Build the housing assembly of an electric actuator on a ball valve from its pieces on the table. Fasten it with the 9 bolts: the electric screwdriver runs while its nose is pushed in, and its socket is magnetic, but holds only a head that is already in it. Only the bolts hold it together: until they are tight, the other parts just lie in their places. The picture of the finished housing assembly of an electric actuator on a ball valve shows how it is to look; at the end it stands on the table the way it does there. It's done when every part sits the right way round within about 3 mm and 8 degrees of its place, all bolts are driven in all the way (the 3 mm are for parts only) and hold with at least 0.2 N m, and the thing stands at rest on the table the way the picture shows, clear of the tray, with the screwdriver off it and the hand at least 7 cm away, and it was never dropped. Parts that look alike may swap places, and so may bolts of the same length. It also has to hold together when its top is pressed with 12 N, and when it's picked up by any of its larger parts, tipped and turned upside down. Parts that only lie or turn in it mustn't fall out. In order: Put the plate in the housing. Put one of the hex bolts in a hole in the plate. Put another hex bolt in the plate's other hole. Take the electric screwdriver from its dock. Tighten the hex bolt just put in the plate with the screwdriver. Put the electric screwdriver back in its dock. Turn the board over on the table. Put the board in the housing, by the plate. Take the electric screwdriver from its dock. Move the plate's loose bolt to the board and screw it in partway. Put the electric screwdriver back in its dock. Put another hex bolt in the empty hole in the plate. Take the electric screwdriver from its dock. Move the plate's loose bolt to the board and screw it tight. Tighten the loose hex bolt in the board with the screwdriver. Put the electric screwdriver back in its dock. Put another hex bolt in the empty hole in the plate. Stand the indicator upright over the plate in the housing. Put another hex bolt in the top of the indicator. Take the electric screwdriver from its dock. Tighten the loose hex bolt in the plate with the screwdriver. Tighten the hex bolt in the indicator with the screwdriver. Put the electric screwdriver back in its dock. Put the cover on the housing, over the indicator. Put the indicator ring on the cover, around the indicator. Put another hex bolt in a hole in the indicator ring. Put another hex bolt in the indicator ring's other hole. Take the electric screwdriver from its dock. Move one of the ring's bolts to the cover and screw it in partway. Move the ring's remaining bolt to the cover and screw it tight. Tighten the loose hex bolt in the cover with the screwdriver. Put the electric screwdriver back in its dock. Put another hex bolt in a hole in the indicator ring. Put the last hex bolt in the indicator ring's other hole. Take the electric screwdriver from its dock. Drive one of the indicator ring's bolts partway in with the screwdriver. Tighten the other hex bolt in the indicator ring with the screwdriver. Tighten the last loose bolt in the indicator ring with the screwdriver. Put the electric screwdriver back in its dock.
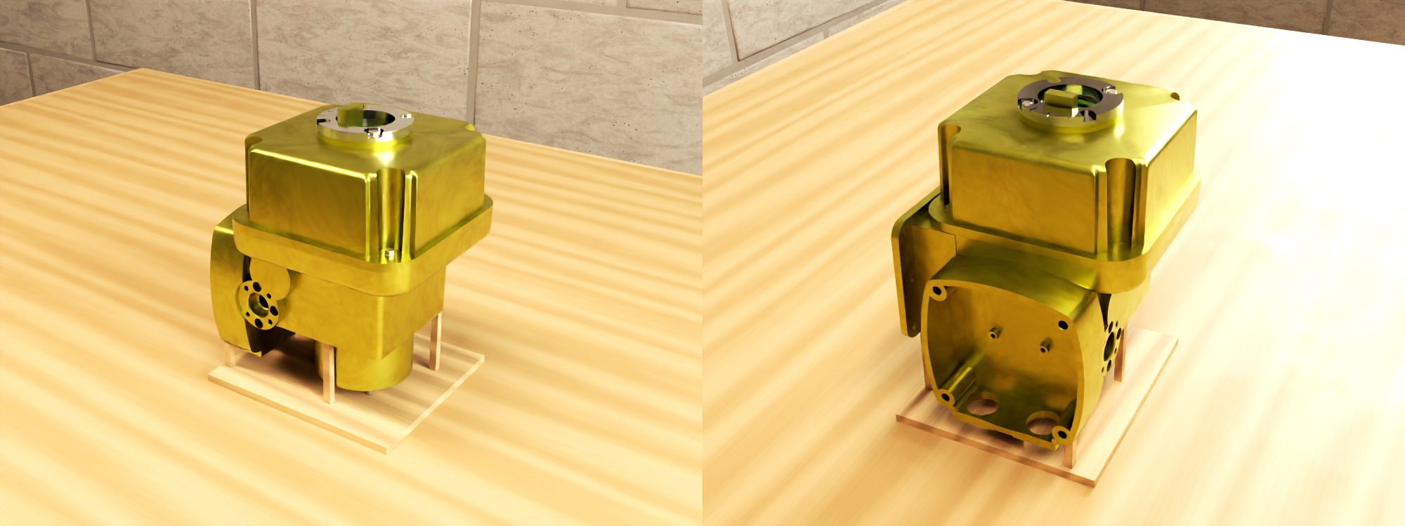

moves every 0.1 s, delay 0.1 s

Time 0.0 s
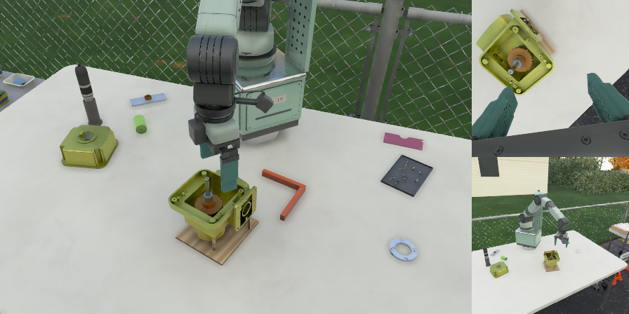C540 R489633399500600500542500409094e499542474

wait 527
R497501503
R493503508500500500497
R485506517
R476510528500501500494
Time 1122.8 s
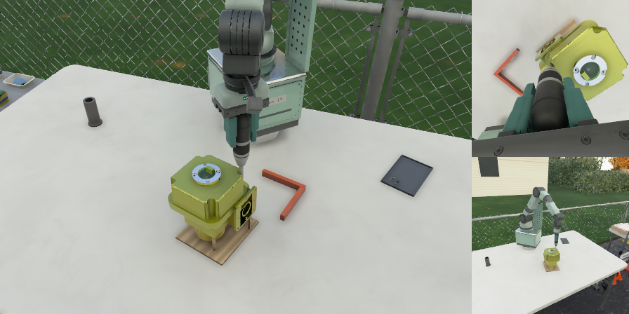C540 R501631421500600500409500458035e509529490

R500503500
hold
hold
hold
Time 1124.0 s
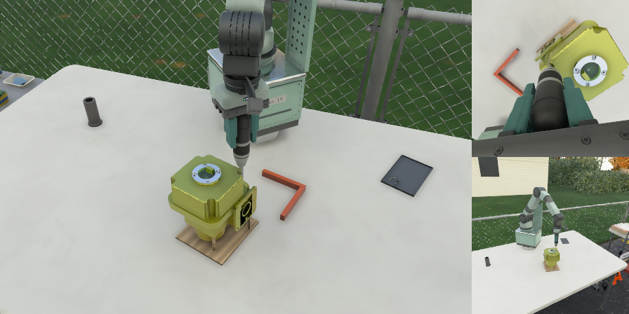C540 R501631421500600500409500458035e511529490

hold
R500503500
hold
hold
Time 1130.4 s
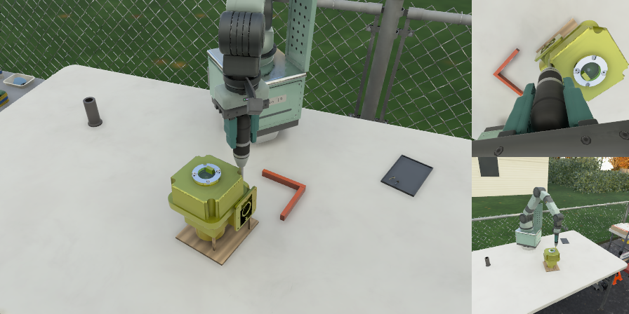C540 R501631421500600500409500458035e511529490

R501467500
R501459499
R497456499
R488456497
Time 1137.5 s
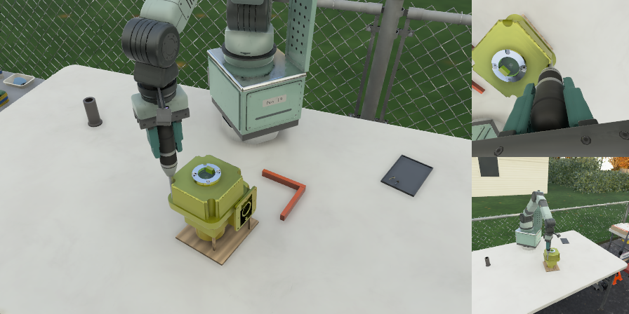C540 R463632415500600500409500458035e495537480

hold
hold
hold
hold
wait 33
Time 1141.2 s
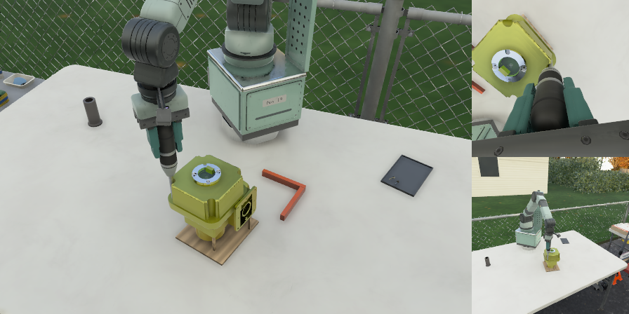C540 R463632415500600501409500458035e495537480

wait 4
R500501501
R500497501
R499487501
R497475502
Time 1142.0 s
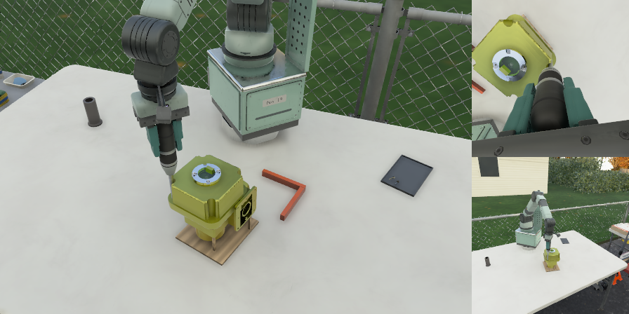C540 R463631415500600500409500458035e495537481

R495464504
R494463506500499500500
R487475517500496500500
R477490532500492500500
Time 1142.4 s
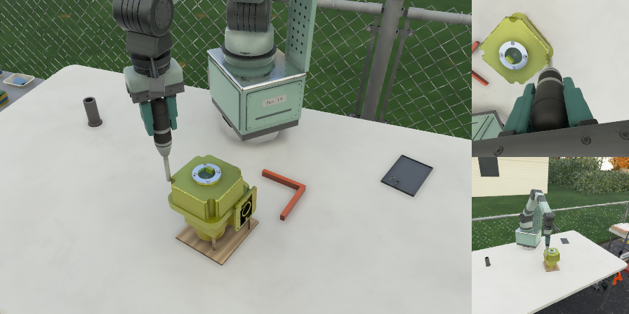C540 R461618417500600500410500457035e495533485

R470501543500490500500
R467504546500489500500
R468504545500489500500
R469502545501490500500
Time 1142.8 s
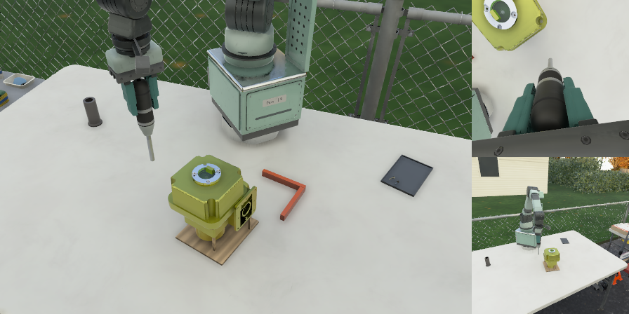C540 R449618434500600500417500445035e492527495

R469502546501490500500
R469501545500489500500
R469502545500489500500
R467503546500489500500
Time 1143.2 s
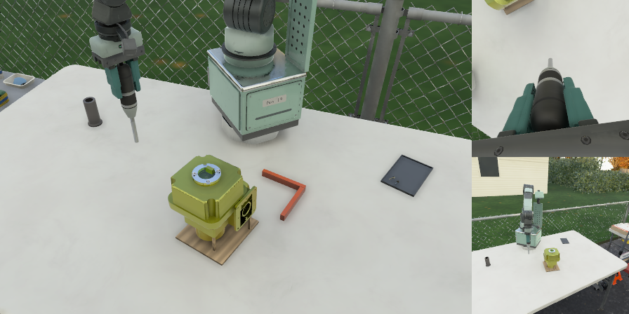C540 R436620453500600500426500432035e488524504

R468503545500490500500
R468502547501490500500
R468502547501489500500
R467502545500489500500
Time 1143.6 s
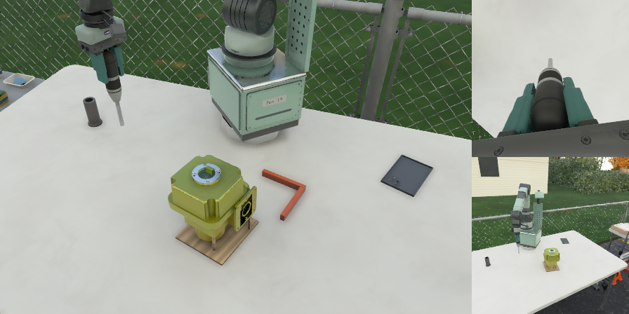C540 R423621473500600500437500422035e483523511

R467503544500490500500
R467503545500490501500
R468503546500489501500
R469503545500489500500
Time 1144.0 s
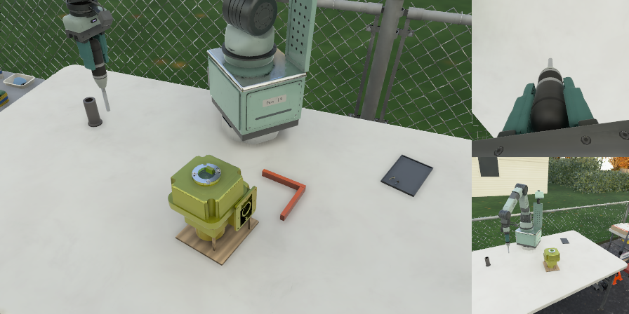C540 R409623492500600500450500413035e476523516

R468502546501489500500
R469502546501490500500
R469502546500490500500
R470503545500489500500
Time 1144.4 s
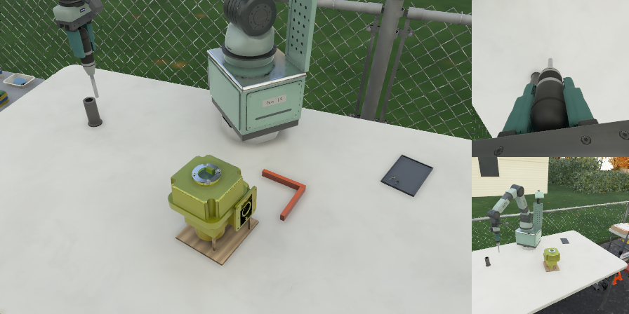C540 R396624511500600500464500407035e468526521

R471504546500489500500
R472505543500490501500
R475516538500490501500
R481530530500489500500
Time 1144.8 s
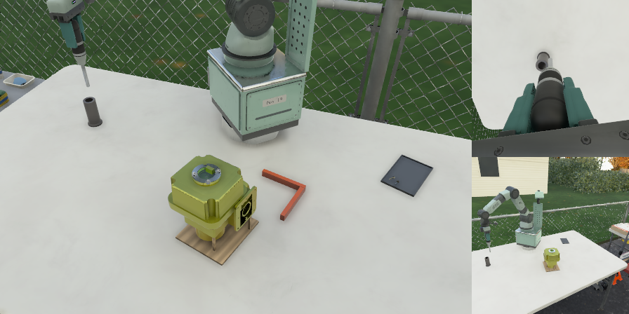C540 R384627530500600500479500402035e458530527

R487541520500491500500
R493543510500494500500
R498544504
R500543500
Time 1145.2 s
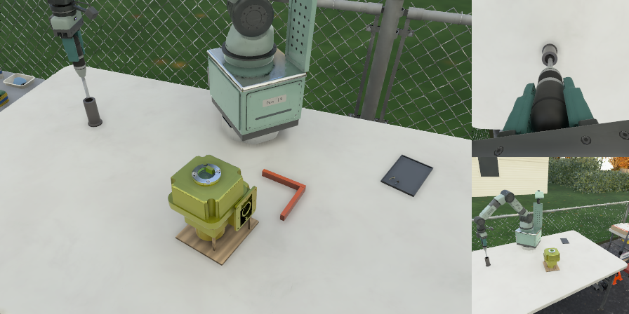C540 R379644538500600500490500400035e447538531

R500538499
R500533500
R500524501
R501516500
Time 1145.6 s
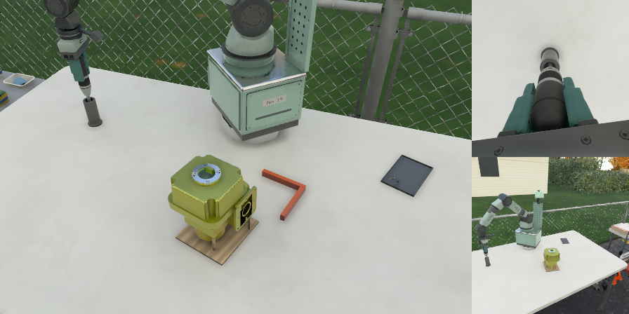C540 R379659538500600500490500400035e440545531

R500508500
R500502500
hold
hold
hold
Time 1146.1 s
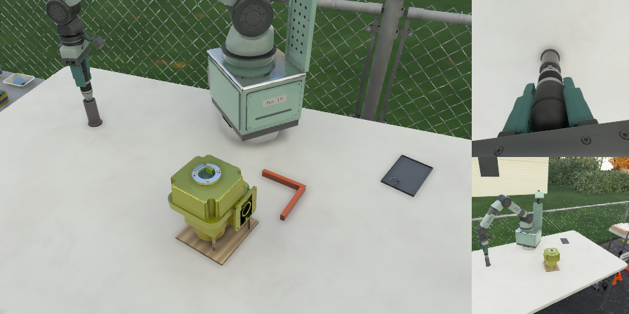C540 R379663538500600500490500400035e438548531

hold
R500499500
R500500500
R500501500
R500503500
R500503500
R500504500
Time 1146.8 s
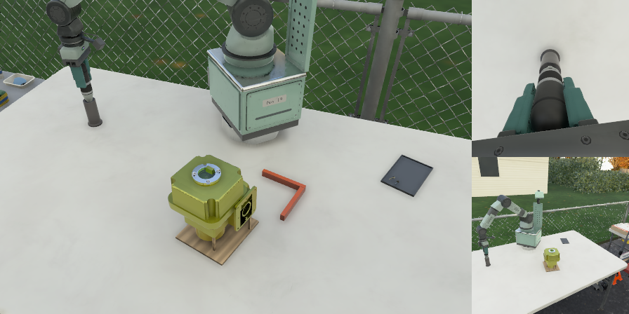C540 R379664538500600500490500400035e437548531

R500503500
R500503500
R500502500
R500503500
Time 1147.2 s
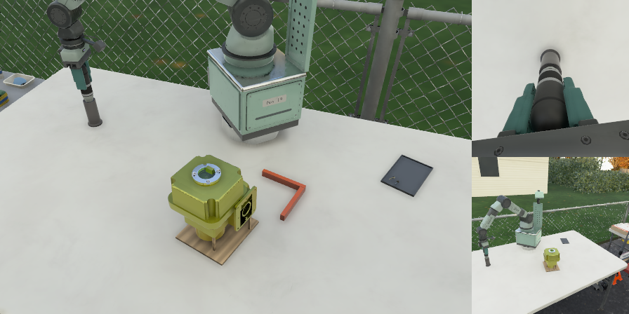C540 R379666538500600500490500400035e437549531

R500498500
R501498500500500500500
hold
hold
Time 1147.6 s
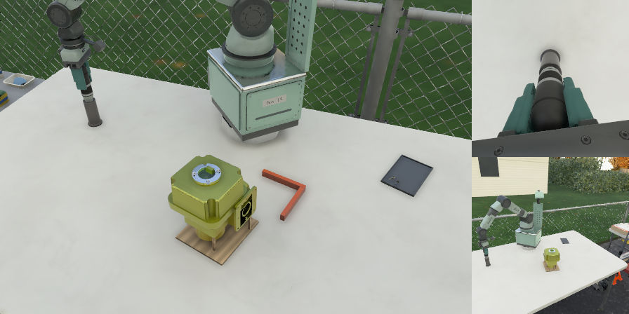C540 R379665538500600500490500400035e437549531

hold
hold
hold
R500500499500500500519
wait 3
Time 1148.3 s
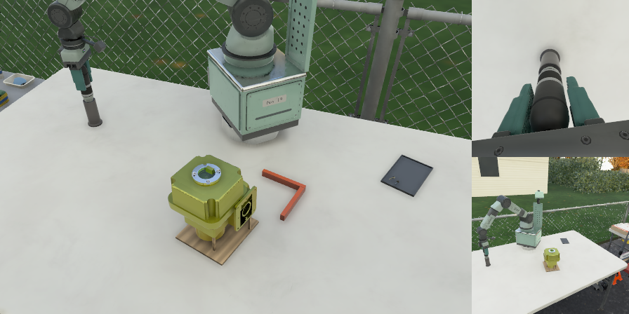C540 R379665538499600500490500400050e437549531

hold
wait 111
R500499500
R500495500
R500488500
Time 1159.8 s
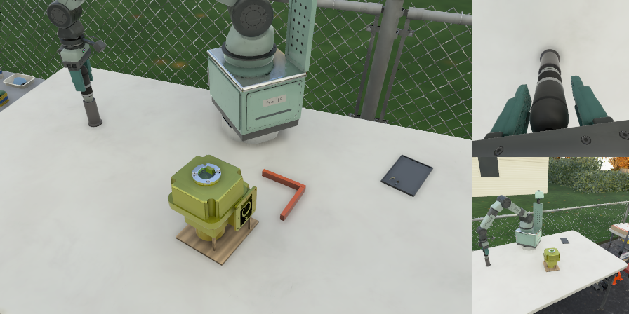C540 R379665538500600500490500400054e437549531

R500476500
R500465500
R500456500
R502455499500499500503
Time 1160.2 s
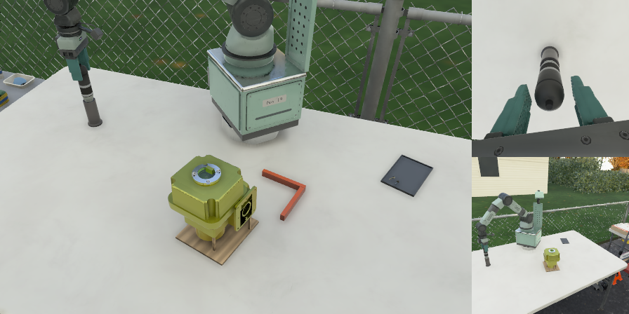C540 R379654538499600500490500400054e441544531

R510460491500498500500
R521472480500497501496
R529483467500496502500
R533493459500496502492
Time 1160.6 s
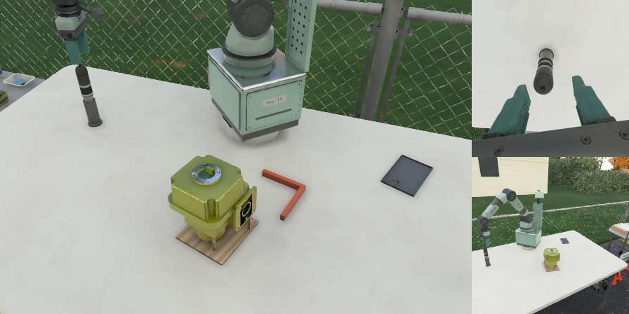C540 R385639532498600500494500400051e451535530

R534500457500496501500
R534501457500496502500
R533499457500496502500
R533498457500496502496
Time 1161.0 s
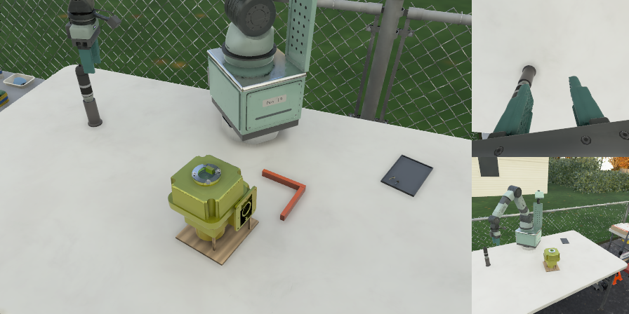C540 R399638514495600500500500400049e463528523

R534498456500496502500
R534500457500496502500
R534501458500496502500
R535501457500496502497
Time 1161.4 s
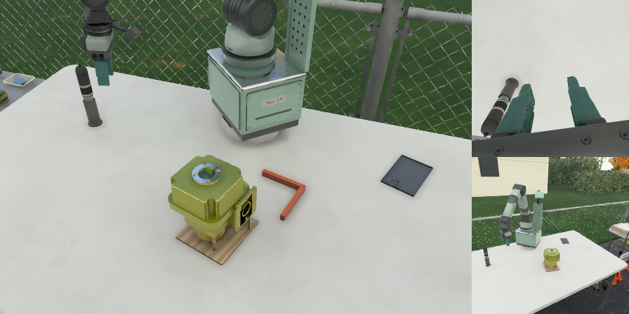C540 R413638496491600500505500400045e473524518

R535500455500496502500
R535500455499495501500
R535500458499496501500
R537501460499496502497
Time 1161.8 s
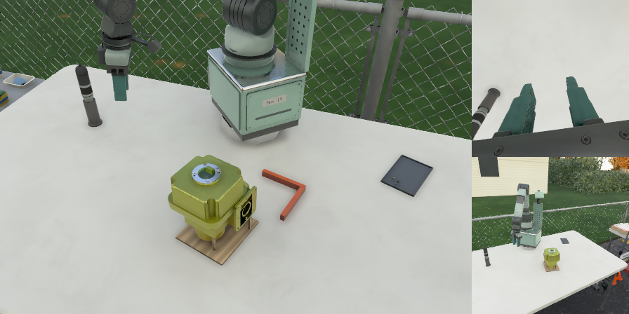C540 R427638477489599499512500401042e481523513

R540502463500496502500
R543501468500496502500
R546501473499496502500
R548501478499496502497
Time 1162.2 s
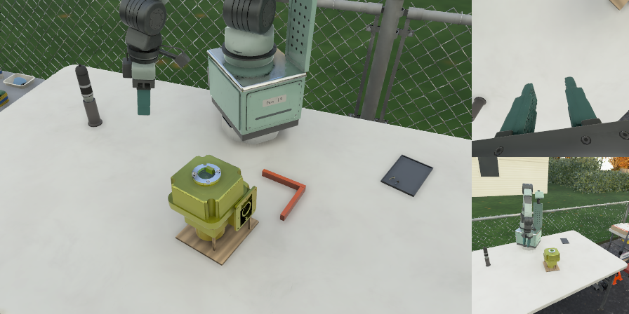C540 R444639462486599498517500401039e488522508

R551501481499495502507
R553500483499495502500
R552500484499496502500
R552500483500496501496
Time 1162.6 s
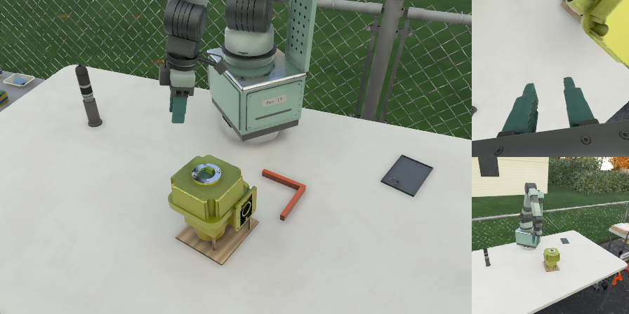C540 R466639454482598495524500403036e497521507

R551500482500496501500
R549500482500496502500
R532500488
R513500495500499500500e500501499
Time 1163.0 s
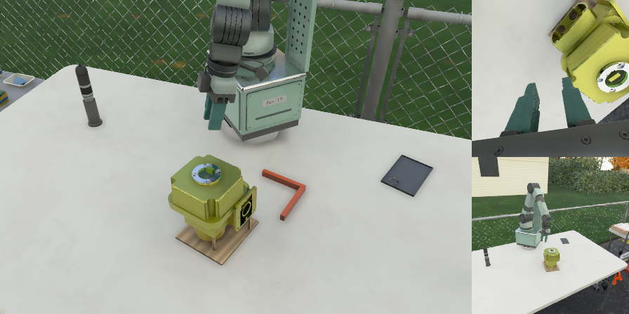C540 R486639447480598494529500404032e506521505

hold
R511500497499499500500e497500500
R532499491499497501503
R547499486499496502497
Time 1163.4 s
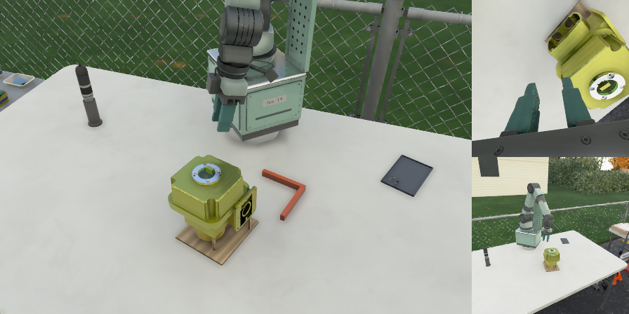C540 R491639446480598493530500405032e506521505

R553499485499496502500e511505489
R542500488500497501500e502505489
R519500494e495503493
Re492501497
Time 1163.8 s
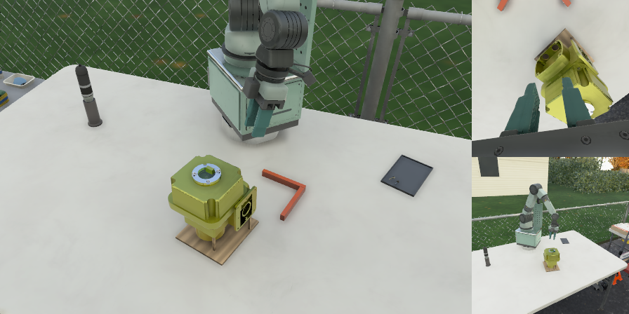C540 R509638440478597492535500406032e509523501

R505500500500499500496
R523500501499498501500e504502497
R543501501499496502500e509503493
R552500506499496502500e508504492
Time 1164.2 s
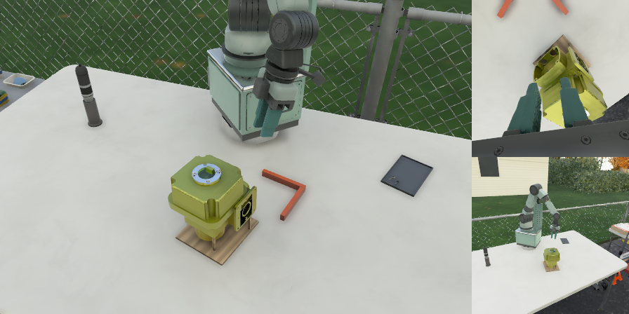C540 R516639440477597491537500407028e508524500

R550499512499496502500e506504492
R550499516499496502503e505505491
R552499519499496502500e505507488
R550499521499496501500e506509485
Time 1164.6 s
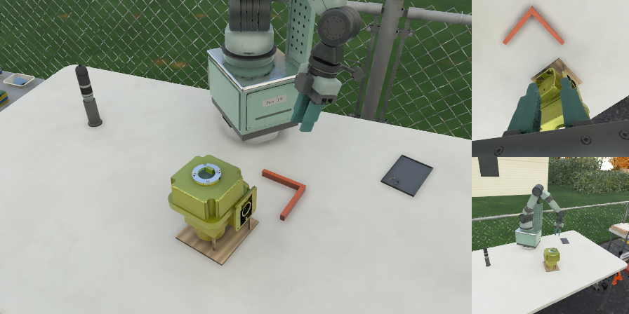C540 R537638445475596488542500409029e511525496

R550500523499496501494e510510484
R551501524500496502500e515513482
R551501524500496502500e521514482
R552500523499496501500e526514485
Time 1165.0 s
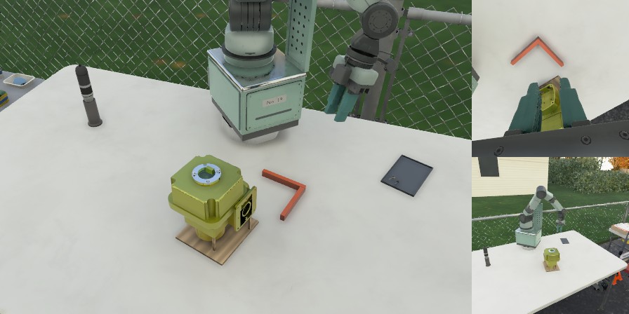C540 R559638454473595486547500412025e516530489

R551500522499496502500e529516485
R548503520499496502500
R547509518499495502500e536520489
R541517513499496501500
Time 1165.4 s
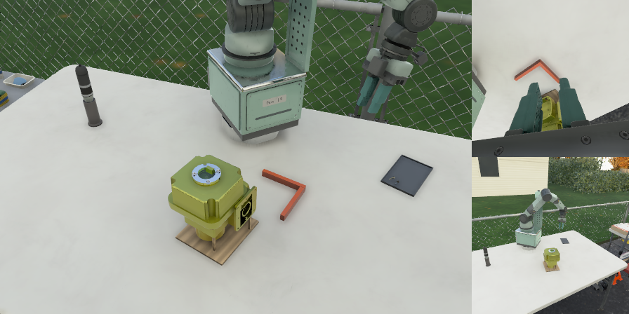C540 R580639463471594482552500415025e528536483

R535525508499496501503
R529533504498496501500
R525540501498496502497e533532488
R521547497499496502500
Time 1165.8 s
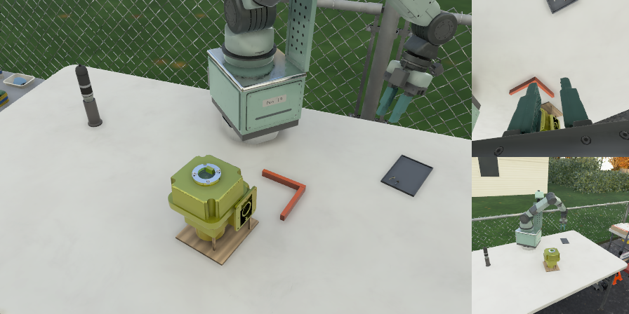C540 R594650466470593479557500418028e543546479

R517550494499495501500
R516553493499495501500
R516552493498496501500e527541493
R517552493498496501500
